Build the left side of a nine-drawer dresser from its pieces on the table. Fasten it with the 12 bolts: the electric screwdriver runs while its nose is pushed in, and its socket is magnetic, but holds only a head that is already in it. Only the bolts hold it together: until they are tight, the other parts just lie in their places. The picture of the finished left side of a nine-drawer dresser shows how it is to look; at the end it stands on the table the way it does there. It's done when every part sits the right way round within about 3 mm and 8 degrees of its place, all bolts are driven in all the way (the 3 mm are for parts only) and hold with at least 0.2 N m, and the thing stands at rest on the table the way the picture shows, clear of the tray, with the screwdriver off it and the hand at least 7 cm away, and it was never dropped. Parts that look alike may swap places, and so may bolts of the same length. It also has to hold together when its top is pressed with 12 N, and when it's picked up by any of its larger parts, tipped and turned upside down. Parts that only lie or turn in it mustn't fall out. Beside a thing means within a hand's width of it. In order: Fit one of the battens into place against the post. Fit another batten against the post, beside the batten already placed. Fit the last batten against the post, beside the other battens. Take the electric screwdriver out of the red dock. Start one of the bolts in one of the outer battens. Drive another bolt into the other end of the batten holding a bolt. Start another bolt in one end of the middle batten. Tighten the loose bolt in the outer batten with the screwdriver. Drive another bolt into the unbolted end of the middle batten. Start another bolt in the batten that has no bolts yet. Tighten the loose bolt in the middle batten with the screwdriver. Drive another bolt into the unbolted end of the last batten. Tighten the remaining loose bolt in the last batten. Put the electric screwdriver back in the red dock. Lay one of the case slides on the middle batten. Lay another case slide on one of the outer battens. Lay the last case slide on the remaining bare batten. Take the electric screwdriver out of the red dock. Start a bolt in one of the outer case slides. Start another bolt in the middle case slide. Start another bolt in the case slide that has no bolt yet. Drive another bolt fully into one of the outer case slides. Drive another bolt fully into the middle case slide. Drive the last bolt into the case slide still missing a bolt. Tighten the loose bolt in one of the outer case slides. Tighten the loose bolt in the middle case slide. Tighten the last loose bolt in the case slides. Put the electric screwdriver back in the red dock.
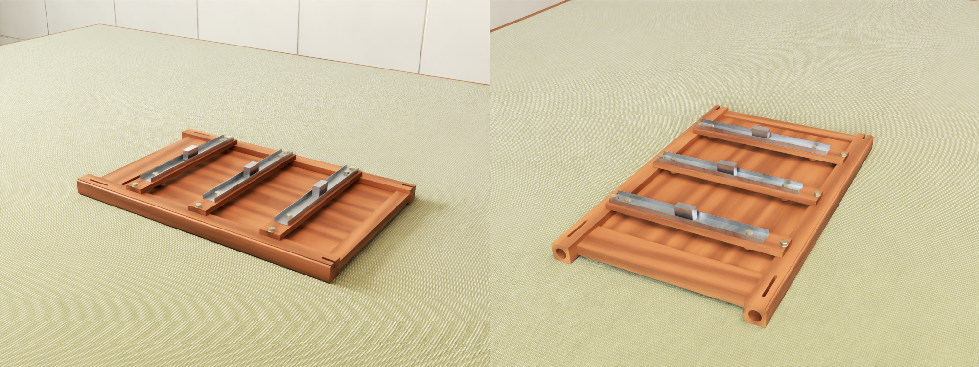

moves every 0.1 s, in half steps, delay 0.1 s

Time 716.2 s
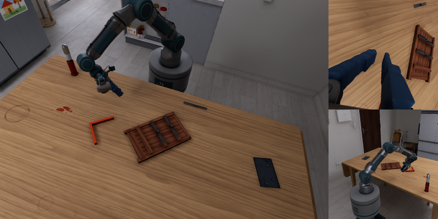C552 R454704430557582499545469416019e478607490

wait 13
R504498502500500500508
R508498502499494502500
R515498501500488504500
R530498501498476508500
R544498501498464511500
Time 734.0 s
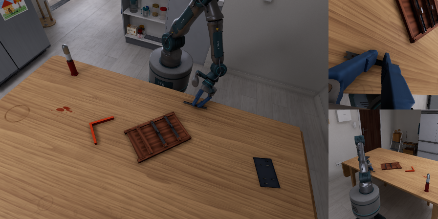C552 R563719430460582459409469527016e557589501

R499442502
R497438503
R496444501
R498456501
R501470502
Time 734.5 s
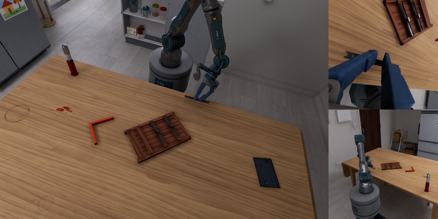C552 R563705430460582459409469527016e551584510

hold
R499494502
hold
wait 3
B500499500
B500495500
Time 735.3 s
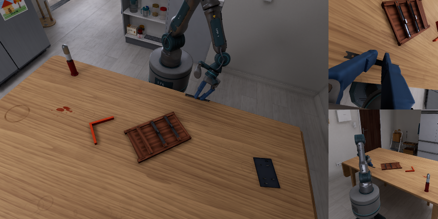C552 R563703430460582460409469527016e549583512

B501491500
B501492500
hold
hold
hold
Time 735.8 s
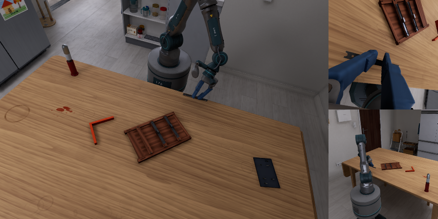C552 R560702431460582459409469527016e546583513

hold
hold
hold
hold
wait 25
R498498501500502500500
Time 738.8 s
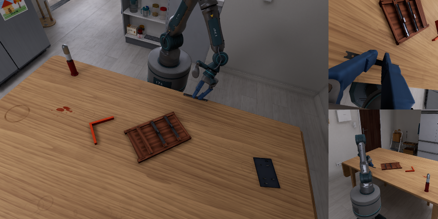C552 R560703431460582459409469527016e547583513

R496498499499508498500
R494498493496516495500
R491498484495528491500
R488500479493538487500
R484500474492546486500
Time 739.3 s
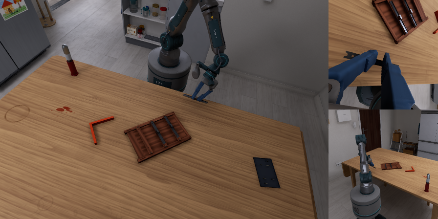C552 R559703428457583464413474542016e547584510

R482498471491550487500
R481498472491552487500
R480498472492552486500
R476498473490552487500
R476498472490552487500
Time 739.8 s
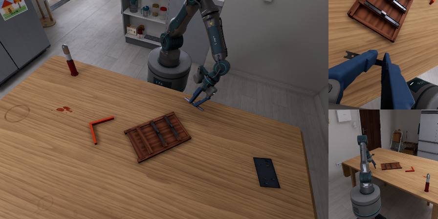C552 R554703420455587479441488580016e548588501

R478498471490552486500
R477498472490552488500
R475498470492552488500
R473498471493552489500
R473500470492552488500
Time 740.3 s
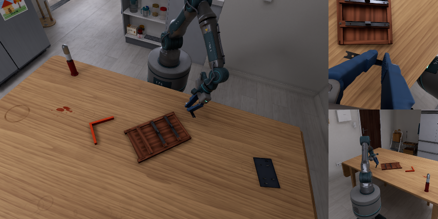C552 R548703412458591494486500599016e546592491

R472500471493552489500
R470500470494552490500
R469498471495552489500
R467498472494554489500
R468500472494554489500
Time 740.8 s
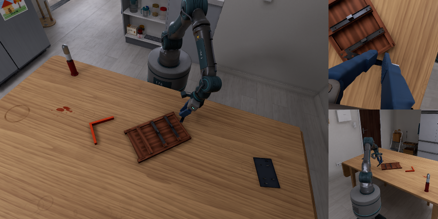C552 R540704403469595508536504593016e542598481

R471500473495552489500
R469500474497552490500
R468500472497554490500
R468500472498554489500
R465498473498554490500
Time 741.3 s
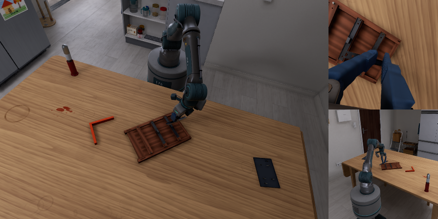C552 R532705395485597518577501563016e534604472

R463498473498554489500
R462500473500552488500
R461498474501552487500
R460498474502552488500
R458500475502554488500
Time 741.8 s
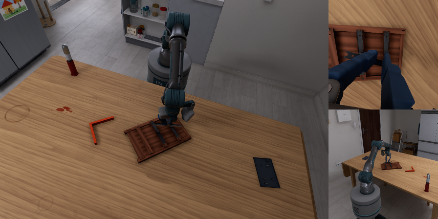C552 R522705387505598521598491518016e524611465

R458500474503554486500
R458500472504552486500
R457500475504552485500
R455498475505552485500
R454498476507552483500
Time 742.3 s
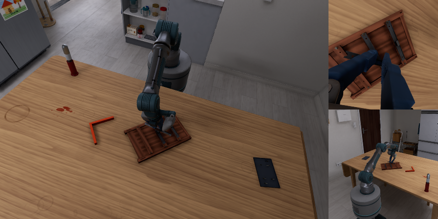C552 R510706379528595517592479468016e512620459

R451502476508550483500
R449502477508550481500
R449500478507550480500
R453504481508546479500
R460512482508538483500
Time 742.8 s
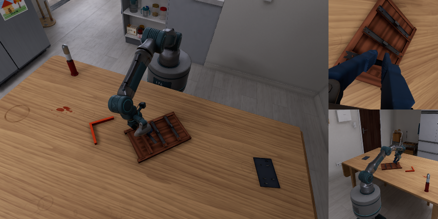C552 R497706372549587506562470428016e498629457

R471522485504528488500
R484526492503518492500
R492524498502510497500
R498516499
R502506501
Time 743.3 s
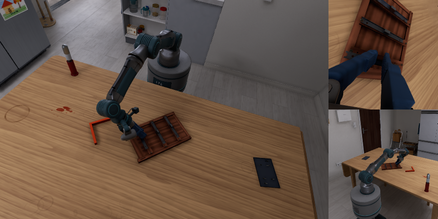C552 R491712369557582500544468416016e490637455

R503500504
hold
R501498503
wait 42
R504498500
R506498497
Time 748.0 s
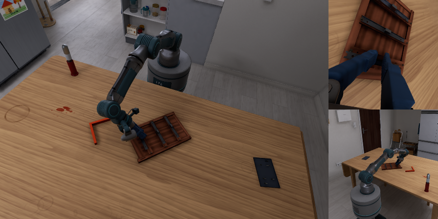C552 R491713369557582500545468416016e490637455

R509500496
R511502497
R508504498
hold
R501502503
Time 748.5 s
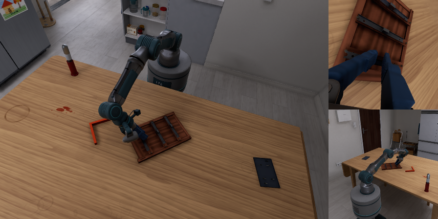C552 R493714368557582500545469416016e491638454

R500500504
hold
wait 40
R501498503
R502496505500498500500
R503496506
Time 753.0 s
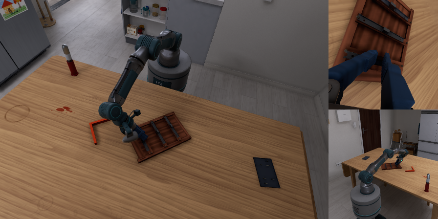C552 R493715368557582500545468416016e491638454

R506496506
R507496504499498502500
R507496504
R504498505500498500500
R502500504
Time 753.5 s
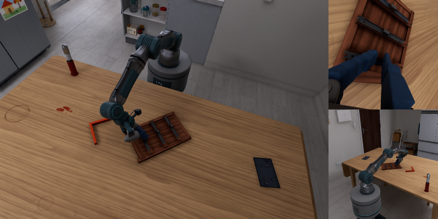C552 R494714369557582500546468417016e492637455

hold
R502500501
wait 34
R502500504
R504500505
hold
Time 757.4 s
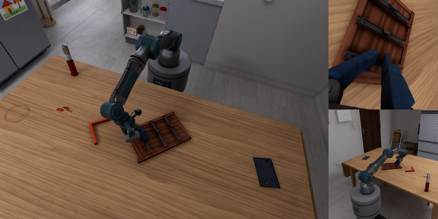C552 R494715369557582501547468417016e492637454

hold
hold
hold
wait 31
R502496501500502500500
hold
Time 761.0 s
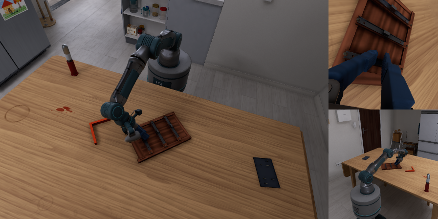C552 R495715369557582501547468417016e492637454

hold
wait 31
R501498503500500500515
R501498503500500500503
hold
R501496503
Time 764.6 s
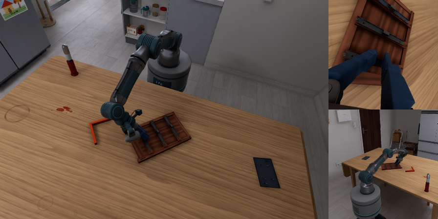C552 R495715369557582500546468417020e492637455

R501494503
R501484503
R501474503
R501474503
hold
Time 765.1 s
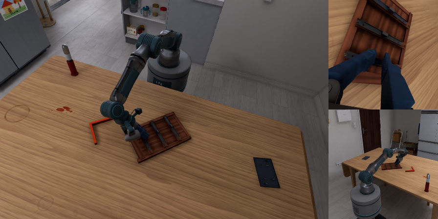C552 R495712369557582500546469417019e492636455

hold
hold
hold
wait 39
R501496503
R501490503
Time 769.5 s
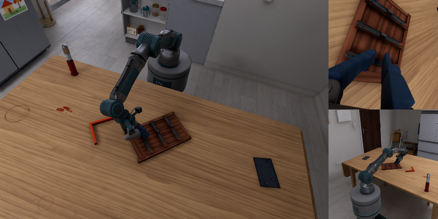C552 R495711369557582500546469417019e492635455

R495484509501498503540
R484478521503494506540
R468476535506490513540
R450478554510482518529
R438482570514476523500
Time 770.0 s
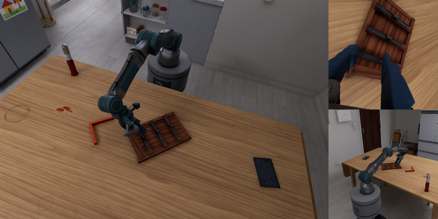C552 R489706374551586506553475419059e492632457

R427488579519472525500
R423488582522470524500
R419488584523468522500
R420486584525468521500
R424486582526466519500
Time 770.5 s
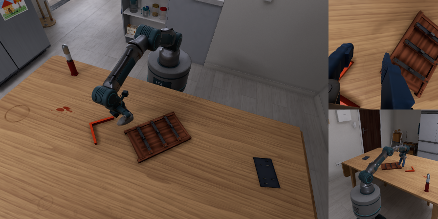C552 R469703395528591532575501434070e490629460

R427486581528466518500
R424486582531466515500
R420488583532466513500
R420486583532464512500
R422482583534464511500
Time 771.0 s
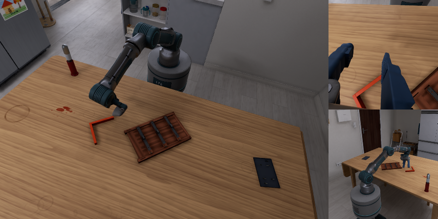C552 R448701417502581559590525463070e488627462

R424480584535466507500
R422482583536466507500
R423482581536466505500
R425484579537466502500
R424484581539466502500
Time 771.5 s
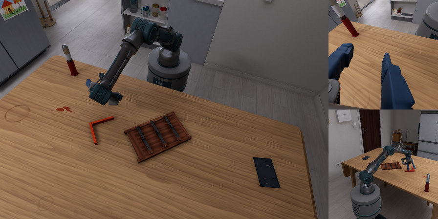C552 R426696439476558578594535502070e485624466

R424484582540468500500
R425480581540470498500
R425480579540470499500
R424482576542470497500
R425484574543470496500
